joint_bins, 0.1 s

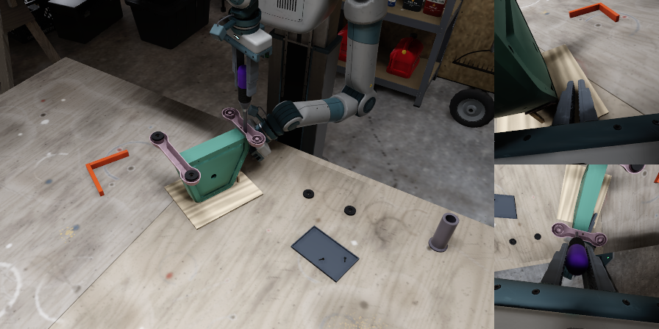R joints 102 0 -90 93 -73 92 -70, 476 122 342, -9 -5 -100, -29 -96 7, 33. L joints -12 6 -18 123 -157 58 -24, 486 27 22, 63 -54 -56, -66 -75 0, 8. Torso joints 751. Base. Camera 1257 616 976, -61 -38 -70, -53 85 0

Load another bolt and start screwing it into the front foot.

128 128 128 128 128 128 128 2 128 128 128 128 128 128 128 18 128 128 128 128
